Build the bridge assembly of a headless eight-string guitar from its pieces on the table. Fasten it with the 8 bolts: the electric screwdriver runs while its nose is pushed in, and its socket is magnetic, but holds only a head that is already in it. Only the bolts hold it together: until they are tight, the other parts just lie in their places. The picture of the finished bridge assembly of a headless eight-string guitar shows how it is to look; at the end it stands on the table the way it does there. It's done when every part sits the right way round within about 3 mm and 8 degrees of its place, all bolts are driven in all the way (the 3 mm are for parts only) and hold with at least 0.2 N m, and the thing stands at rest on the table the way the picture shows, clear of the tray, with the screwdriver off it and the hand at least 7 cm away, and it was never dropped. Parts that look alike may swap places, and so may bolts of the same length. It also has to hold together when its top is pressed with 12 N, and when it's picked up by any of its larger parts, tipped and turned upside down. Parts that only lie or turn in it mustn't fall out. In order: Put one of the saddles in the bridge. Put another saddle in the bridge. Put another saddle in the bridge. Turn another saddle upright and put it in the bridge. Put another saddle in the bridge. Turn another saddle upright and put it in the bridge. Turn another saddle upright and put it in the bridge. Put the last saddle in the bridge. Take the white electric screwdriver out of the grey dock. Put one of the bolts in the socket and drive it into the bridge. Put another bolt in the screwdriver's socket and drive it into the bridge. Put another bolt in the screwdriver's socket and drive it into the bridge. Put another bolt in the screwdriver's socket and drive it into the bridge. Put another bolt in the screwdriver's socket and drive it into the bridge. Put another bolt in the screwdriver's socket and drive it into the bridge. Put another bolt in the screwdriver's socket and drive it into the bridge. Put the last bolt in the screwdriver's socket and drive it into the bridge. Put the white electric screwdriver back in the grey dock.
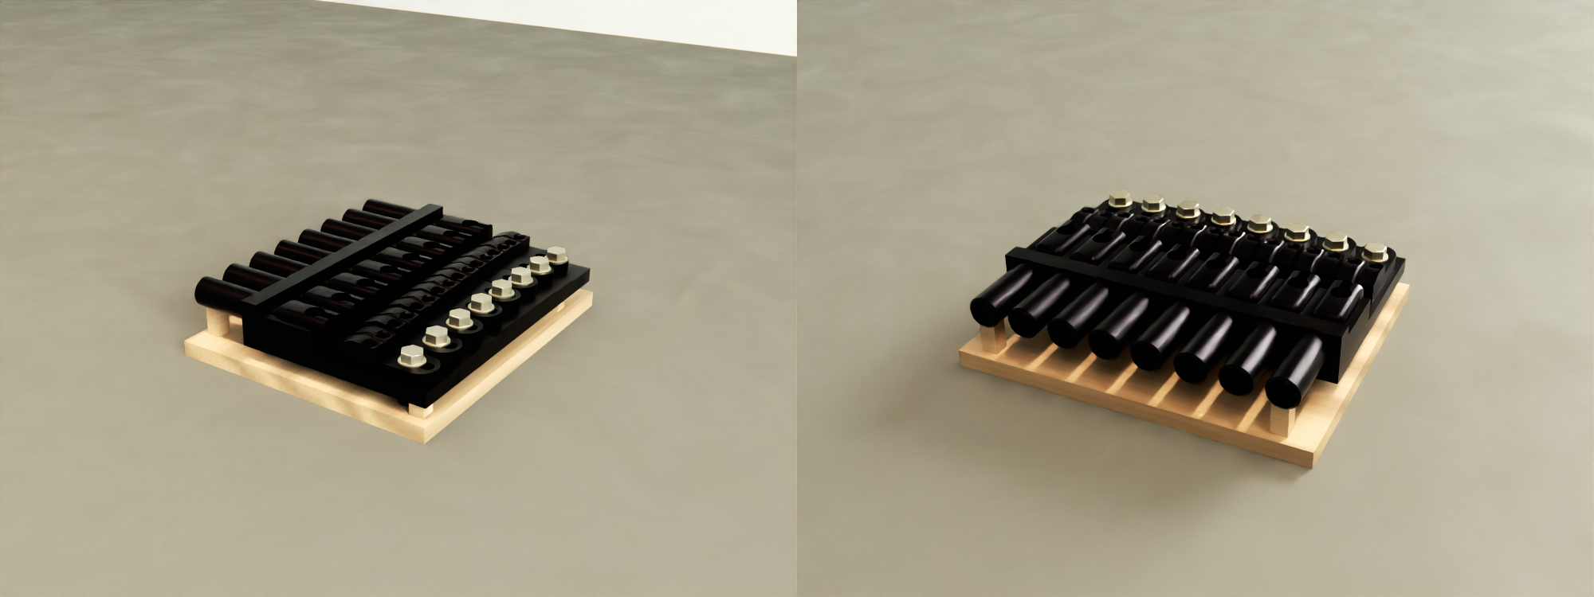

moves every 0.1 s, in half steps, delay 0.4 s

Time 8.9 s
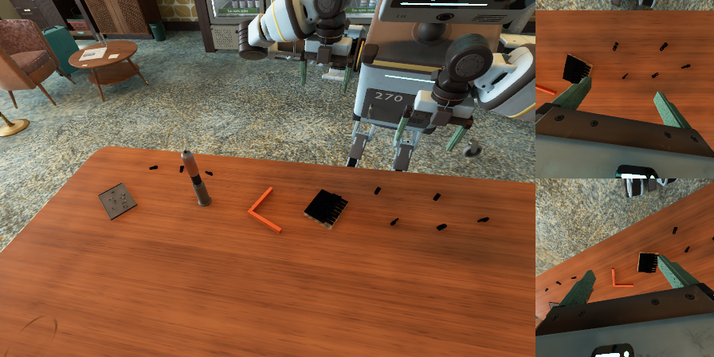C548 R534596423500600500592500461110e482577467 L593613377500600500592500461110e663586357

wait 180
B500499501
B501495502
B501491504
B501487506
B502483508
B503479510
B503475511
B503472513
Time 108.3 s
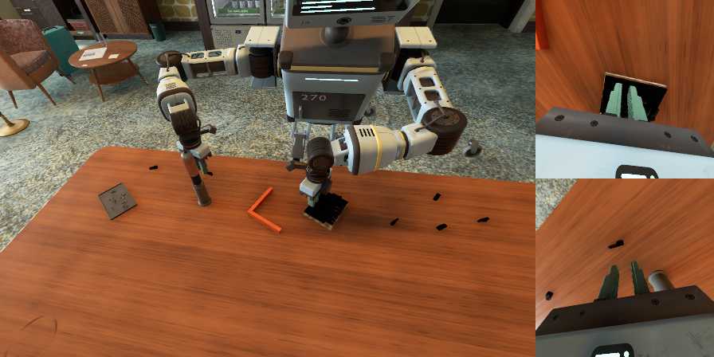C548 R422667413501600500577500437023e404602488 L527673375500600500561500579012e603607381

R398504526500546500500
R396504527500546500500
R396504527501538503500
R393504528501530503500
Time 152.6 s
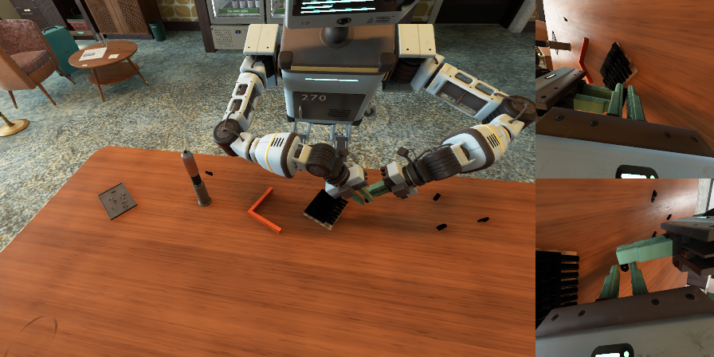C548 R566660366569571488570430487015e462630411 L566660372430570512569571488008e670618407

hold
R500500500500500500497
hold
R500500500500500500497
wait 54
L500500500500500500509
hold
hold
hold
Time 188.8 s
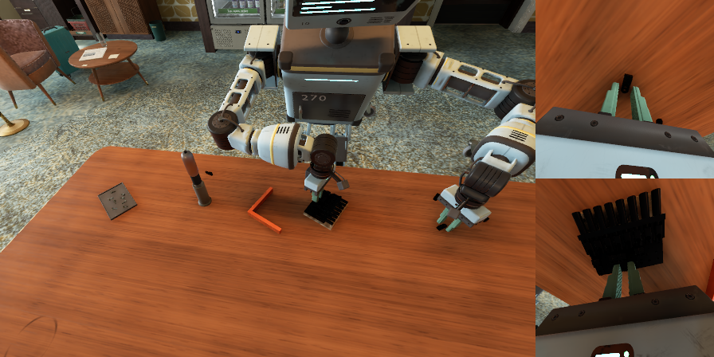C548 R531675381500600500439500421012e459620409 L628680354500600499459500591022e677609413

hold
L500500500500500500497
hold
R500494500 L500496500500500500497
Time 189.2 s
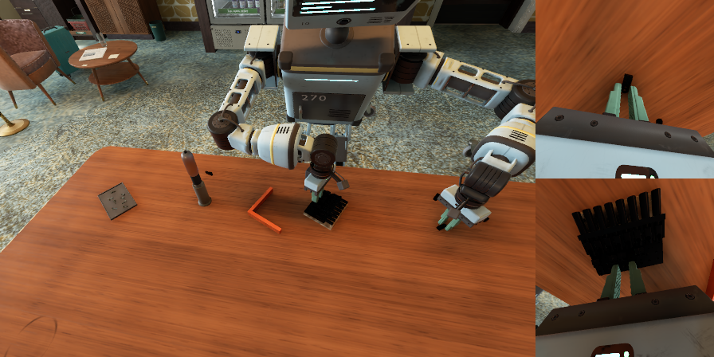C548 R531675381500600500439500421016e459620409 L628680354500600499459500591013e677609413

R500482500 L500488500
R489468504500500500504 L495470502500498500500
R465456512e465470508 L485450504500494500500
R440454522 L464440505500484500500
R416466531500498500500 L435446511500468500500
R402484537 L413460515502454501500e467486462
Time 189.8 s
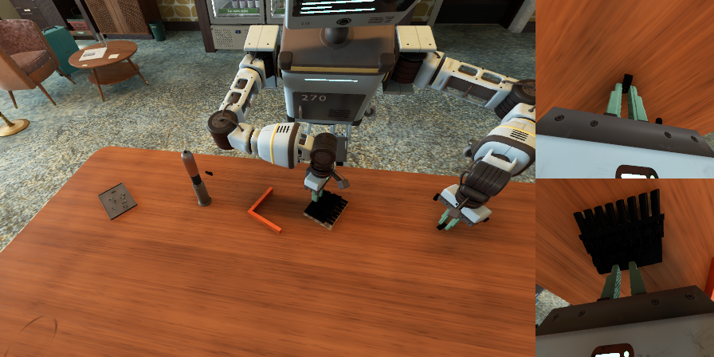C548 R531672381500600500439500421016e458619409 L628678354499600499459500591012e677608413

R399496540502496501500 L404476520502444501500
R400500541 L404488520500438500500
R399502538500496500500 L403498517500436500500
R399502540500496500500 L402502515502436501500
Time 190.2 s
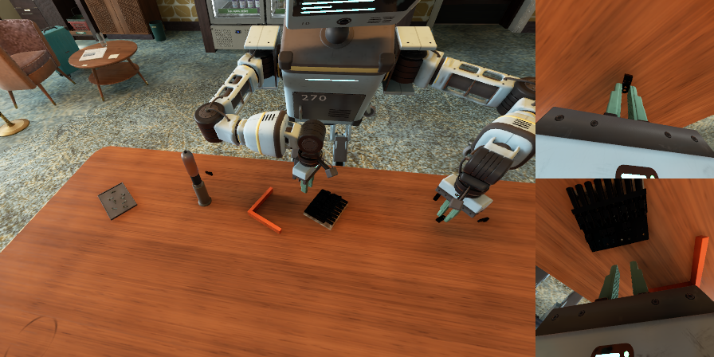C548 R517664386500600500440500420020e442614416 L618667356499600499444500583012e673605408

R399504540 L400502514502436501500
R399502540502498501500 L401500516500436500500e431502455
R399502540502496501500 L403500517500434500500
R401502539500496500500 L403498517500436500500
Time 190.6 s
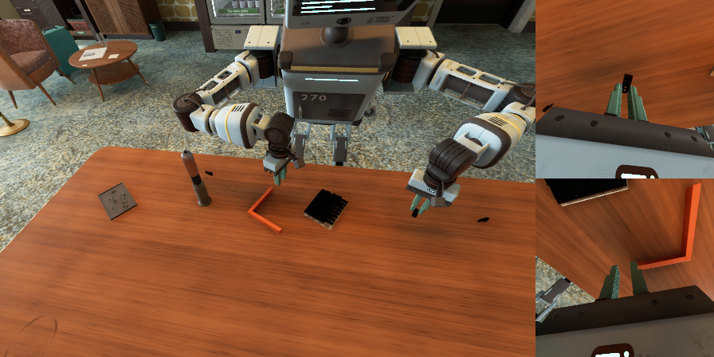C548 R495664395500600500442500419020e424613432 L597664360500600499413500550012e662606398

R402504537500496500500 L403500517502436501500
R402502537500496500500 L400498518499436502500
R399504538 L400498518499436502500e413500473
R399508538500498500500 L402498519500436500500
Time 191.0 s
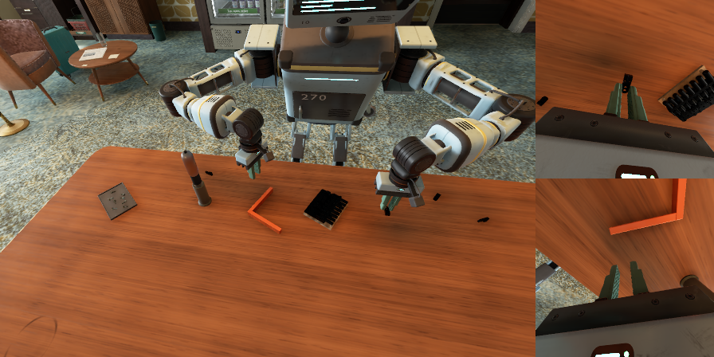C548 R473664403500600500444500417020e411610453 L576665363500600500400500505012e646607389

R402518537500496500500 L403500517500436500500
R413530533 L403504517500440500500
R435542524 L403508517499448502500
R459546516 L413514515499462502500
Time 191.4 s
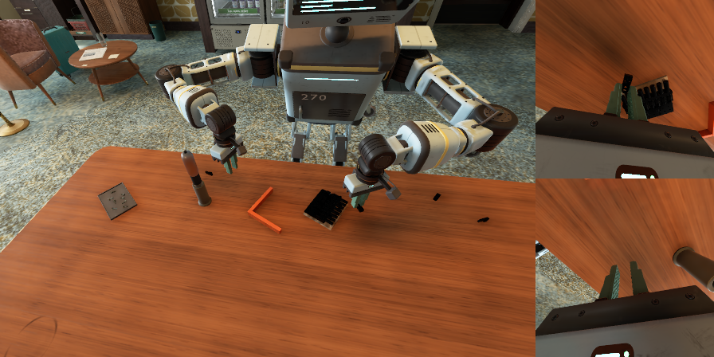C548 R454665410501600500446500416020e405607470 L557664366499600500407499464012e632608384

R480542508 L433522514500478500500
R494532504 L455526510
R500520500 L478526505499498502500
R500514500 L493520501
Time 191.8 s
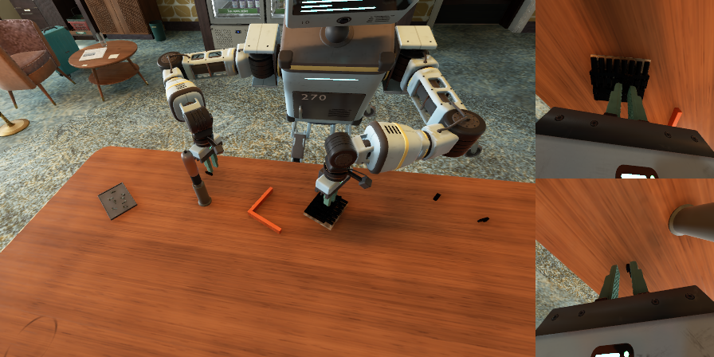C548 R435672417501600500447500415020e404604487 L533665370500600499433499425012e608611381

R502510501 L499516502
R500506500 L500510500
R500502500
hold
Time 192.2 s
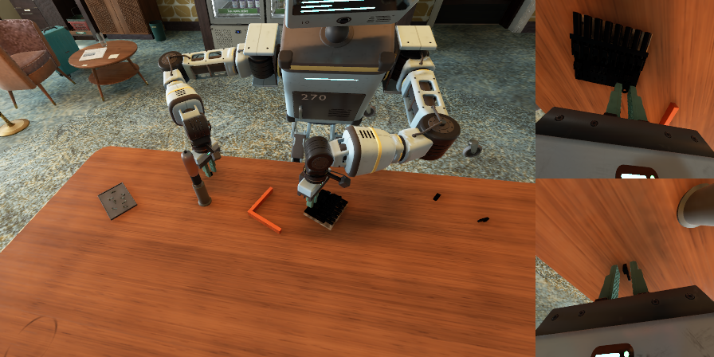C548 R433679418501600500447500415020e404605487 L525671372500600499439499421012e602613382

L500500500
hold
hold
hold
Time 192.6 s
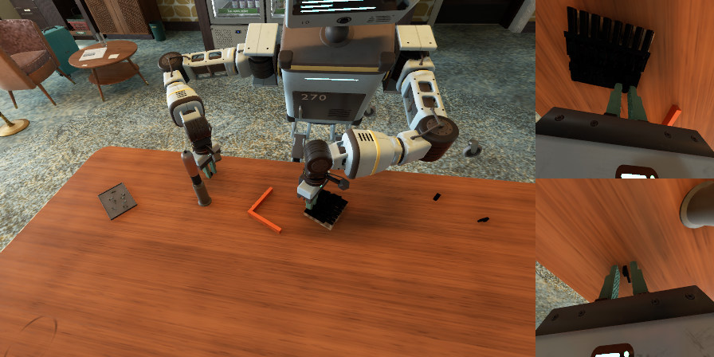C548 R433680418501600500447500415020e404605487 L525672372499600499439499421012e602614382

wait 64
L500502500501500498500
L500504500
L500506500
L500506500
L500506500
L500506500
hold
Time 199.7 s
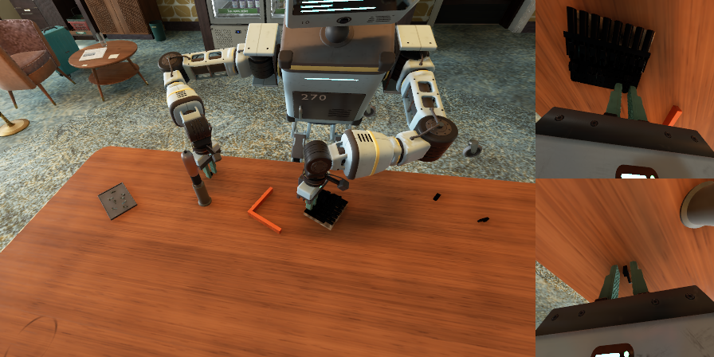C548 R433680418501600500447500415020e404605487 L525673372500600500439500421012e601614382

L500504500
hold
hold
hold
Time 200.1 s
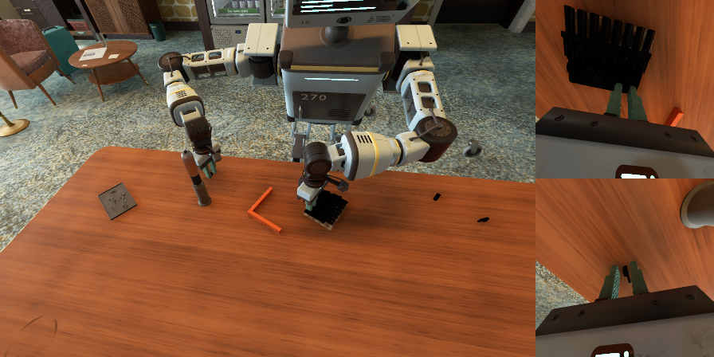C548 R433680418501600500447500415020e404605487 L525674372500600500439500421012e601615383

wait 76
R500500500500500500496 L500500500502498501504
hold
R500500500500500500496 L500500500500500500500
hold
R500500500500500500497
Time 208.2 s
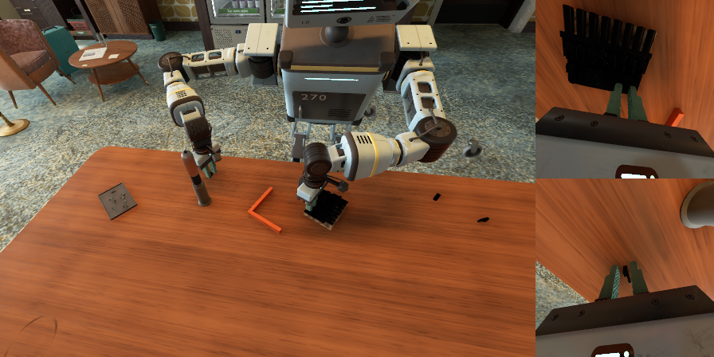C548 R433680418501600500447500415020e404605487 L525675372500600500439500421012e601615383

hold
R500500500500500500497
hold
hold
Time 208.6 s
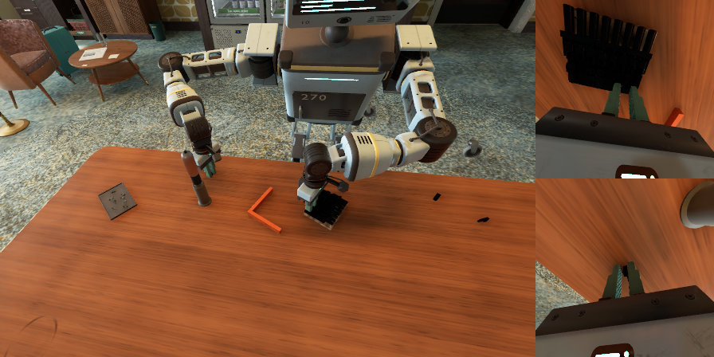C548 R433680418501600500447500415010e404605487 L525675372500600500439500421016e601615383

R500492500
R501480498
R511458496501502498500
R525440494500506496500
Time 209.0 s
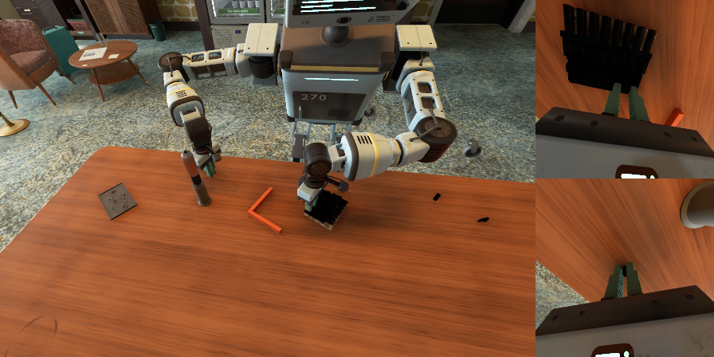C548 R433680418501600500447500415009e404605487 L525675372500600500439500421016e601615383

R554438489499516488500
R582446482500528482500
R602460478501534476500 L501490498
R607474476501538474500e502504454 L500478500500502500511
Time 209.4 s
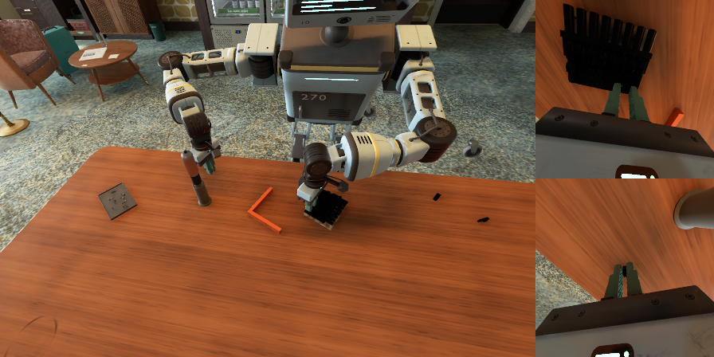C548 R435673417502600500446501416008e404604487 L525675372500600500439500421016e601615383

R611482478502540472500 L507460508501510507500
R611484478505540471500 L515448520501522516500
R615486478508540470500e507514444 L525448532502538528500
R612484474508540470500 L529454541500552538500
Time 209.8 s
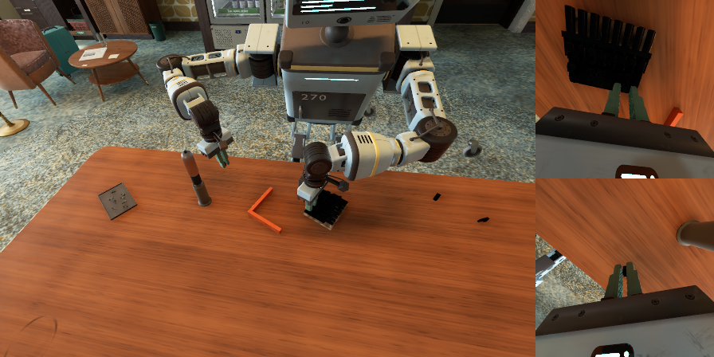C548 R456662413518598498428511432008e404605479 L525672372500600500439500421023e601614382

R612482474510538469500 L535462546496556545500
R612484474513538469500 L538464550493558548500e617518519
R610486475515536469500e522518435 L540470550486556547500
R610484475515536469500 L539474552482554547500
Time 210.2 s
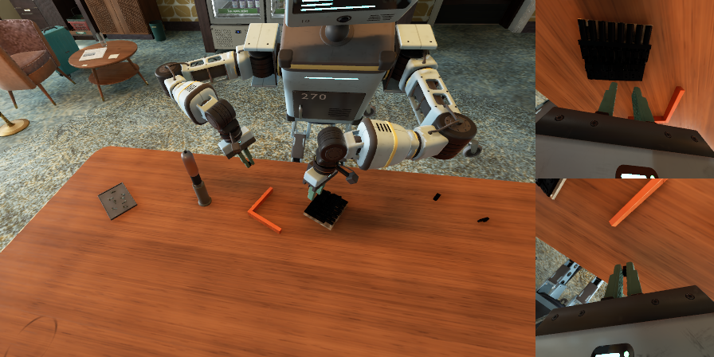C548 R477660409534594495416528453008e405607470 L529663377485599502424490435027e611612382

R610484475517534468500 L537476556479552548500
R610490475517532468500 L536480559477548547500
R607498476518528473500e542532436 L519496553479536539500
R600508477515522478500 L499514544485522526500
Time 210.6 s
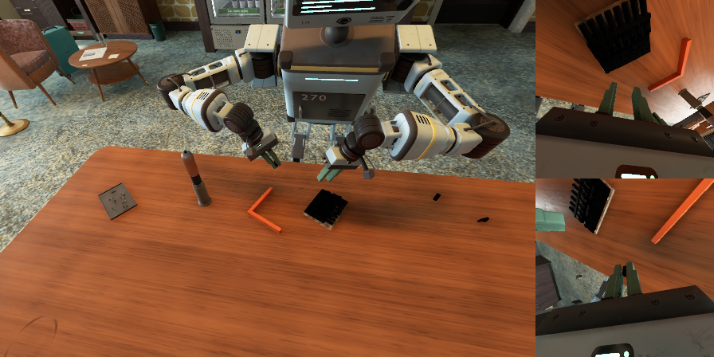C548 R504655403554583491417553484008e411612452 L538655389451587507414453478027e641618388

R578516482510514485500 L484526528492512512500
R554522489503508493500 L478526514
R535522492 L478520505
R521518494 L484514501
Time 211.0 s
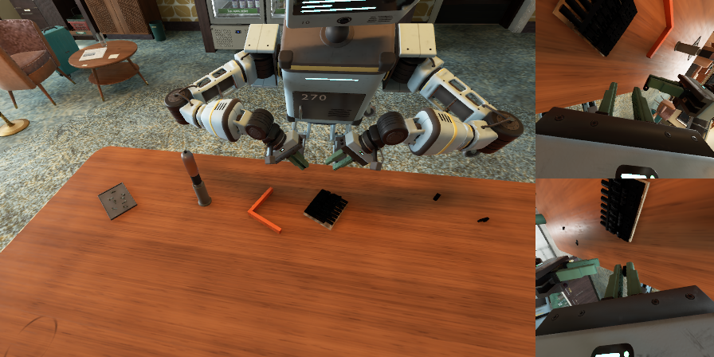C548 R527655398568573489428569509008e421619438 L542654401431571511429430509027e656624398

R508510497 L491510500
R502504501 L495508502
L496506503
L497502501
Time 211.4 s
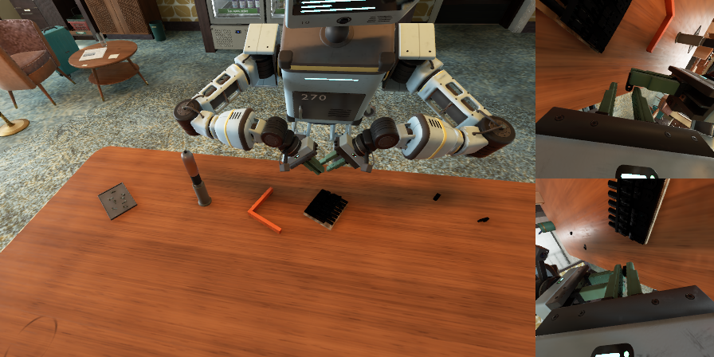C548 R536659397570571488430571512008e426624433 L538658402430571512430429512027e653627397

hold
hold
hold
hold
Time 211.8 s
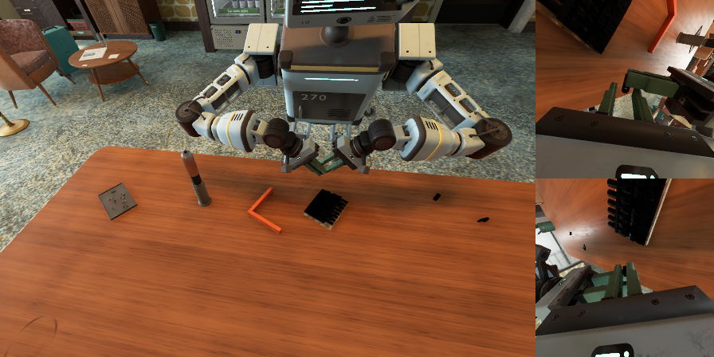C548 R537660397570571488430571512008e427625433 L537660403430571512430429512027e652629397

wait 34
L500500500500500500496
hold
L500500500500500500496
hold
L500500500500500500496
hold
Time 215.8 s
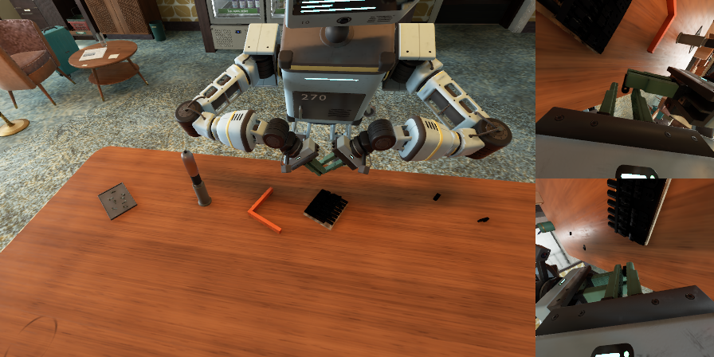C548 R536660397570571488430571512008e427625433 L537659403430571512430429512023e652629397

L500500500500500500496
hold
L500500500500500500497
hold
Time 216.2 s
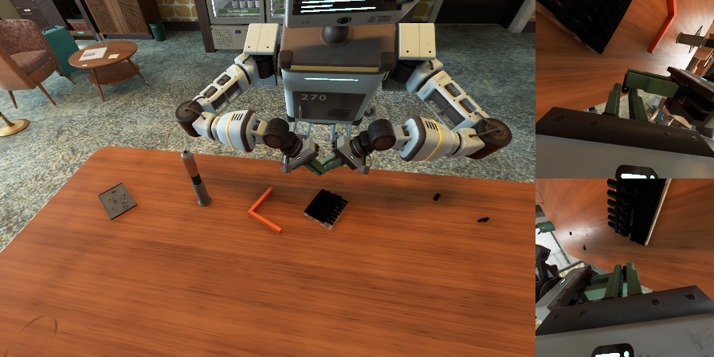C548 R536660397570571488430571512008e427625433 L537659403430571512430429512015e652629397

R498500499500500500509 L500500500500500500497
L500500500500500500497
L500500500500500500497
L500500500500500500497
L500500500500500500497
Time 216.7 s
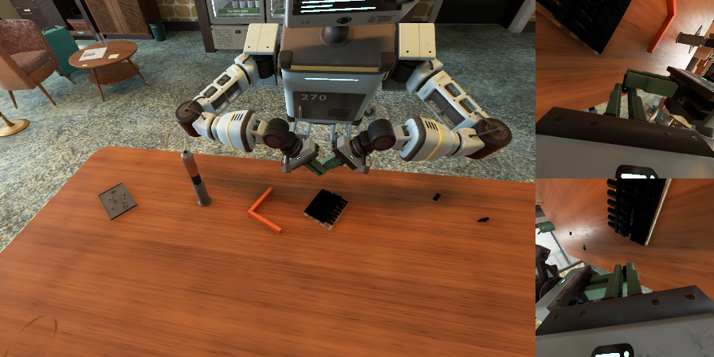C548 R536660397570571488430571512013e427625433 L537659403430571512430429512013e652629397

L500500500500500500497
L500500500500500500497
R495494502e493490501 L500500500500500500497
R485484504500500500503
R461470508
R436460513
R413466518 L506498496e508490502
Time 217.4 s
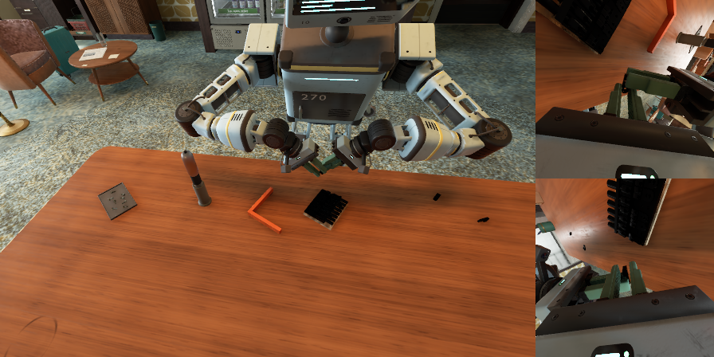C548 R536659397570571488430571512017e427624433 L537660403430571512430429512013e652629397

R401478521 L512494493
R394490522 L505496480508488488500
R393502524 L488506465518474471500
R397508524 L475512459525460457500
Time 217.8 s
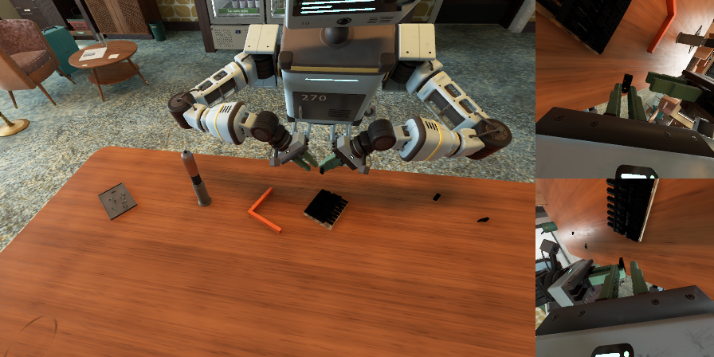C548 R523652399570571488430571512020e417618443 L537659402430571512430429512013e652628397

R404512520 L474514461527448449500
R426510515 L478514463524438445500e396460454
R453506510 L479512461518436444500
R475502506 L479512461513434446500
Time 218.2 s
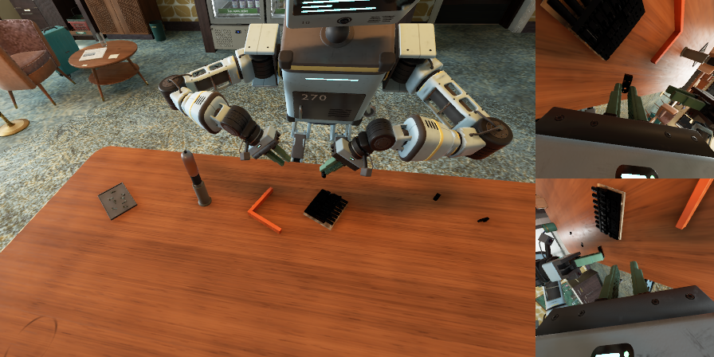C548 R501652404570571488430571512020e407613465 L536660396442581510418443491013e644625391

L480514464507432448500
L479516465501442456497
L476520466497458470500
L481522475497476483500
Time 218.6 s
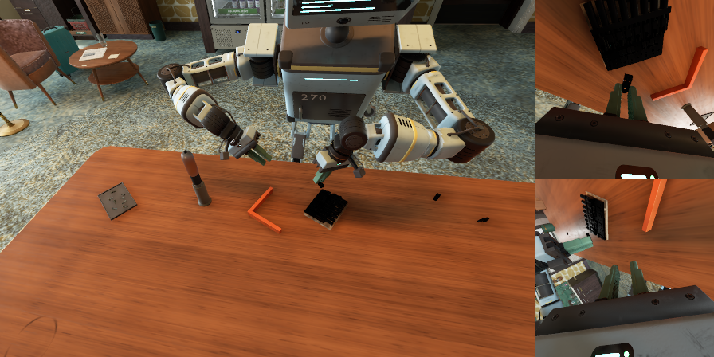C548 R489653406570570488431571512020e405610474 L532663389471596505416477451013e627619384

L489522486
L496516494
hold
hold
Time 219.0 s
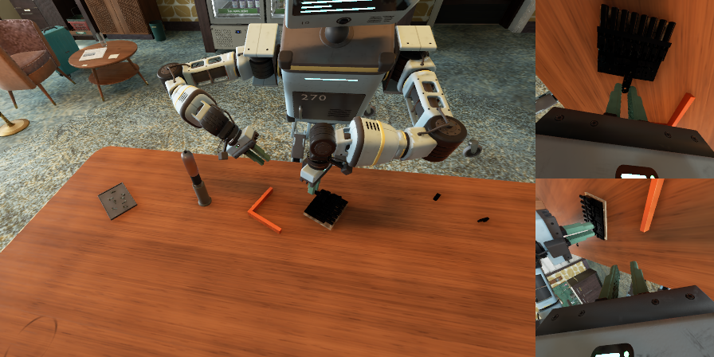C548 R489653406570571488430571512020e405610475 L526667381499600500438500421013e604614382

hold
hold
hold
hold
hold
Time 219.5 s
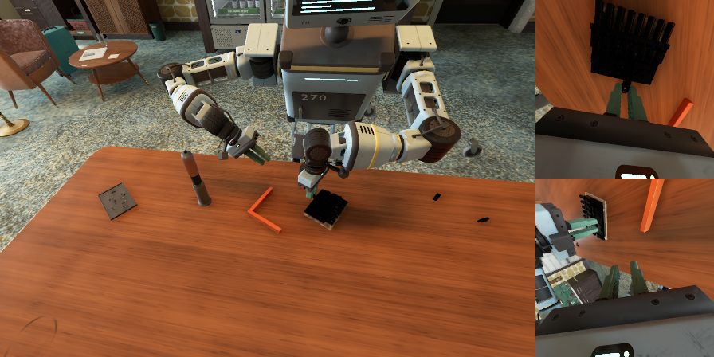C548 R489653406570571488430571512020e405610475 L526669380499600500439500421013e603615382

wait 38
L502500501
L508502506
L518504513
L527506518
L531508519
L528508520
L525508517
L519508511
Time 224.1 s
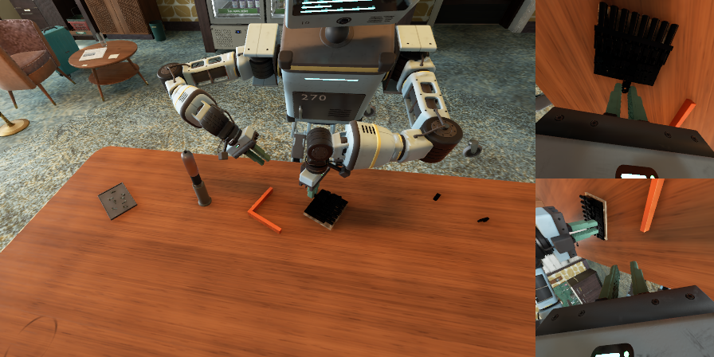C548 R489653406570571488430571512020e405610475 L528669382499600500439499421013e607616382

L513510506
L505510503
L502508501
L499506502
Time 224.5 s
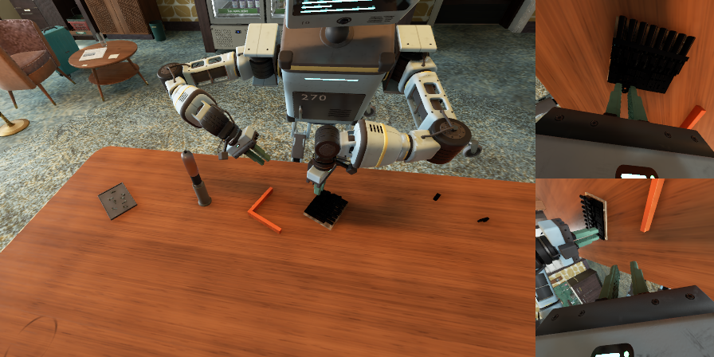C548 R489653406570571488430571512020e405610475 L534671386499600500439500421013e612617382

L500506500
L500508500
L500508500
hold
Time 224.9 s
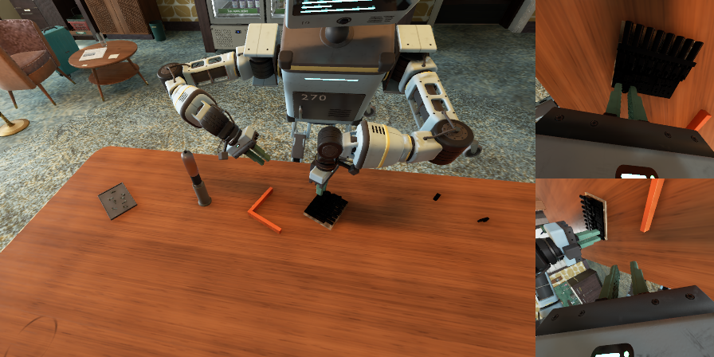C548 R489653406570571488430571512020e405610475 L535673387499600500439500421013e613618382

hold
hold
hold
hold
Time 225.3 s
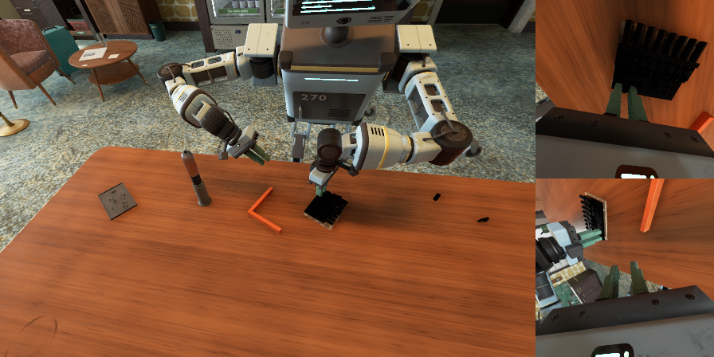C548 R489653406570571488430571512020e405610475 L535675387499600500439500421013e612619383

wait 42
L500500500500500500503
hold
hold
L500490500
L504476500500498500505e503480495
L525460494
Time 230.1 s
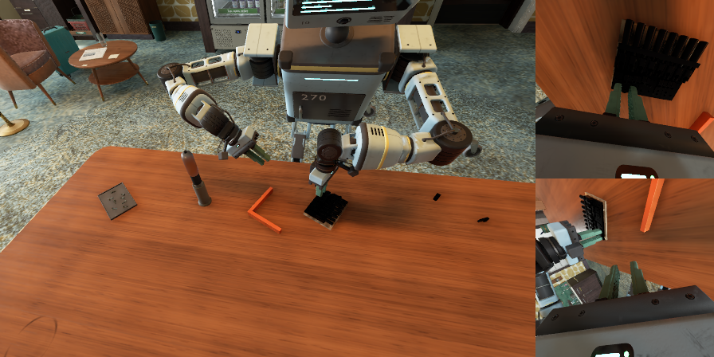C548 R489653406570571488430571512020e405610475 L535675387499600500439500421016e612619383

R500500500 L551452487500496500500
L577458479500490500500
L596474476501484498500
L605490475501480498500
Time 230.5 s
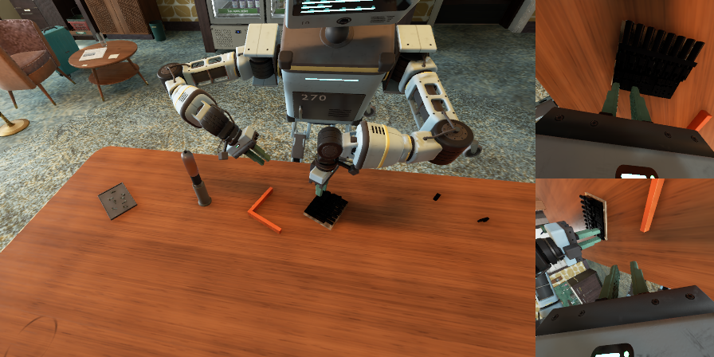C548 R489653406570571488430571512020e405610475 L536671387499600500439500421021e615616382

L607498476500476500500
L609500477500474500500
L607502476501474498500e597488543
L607502476501476498500
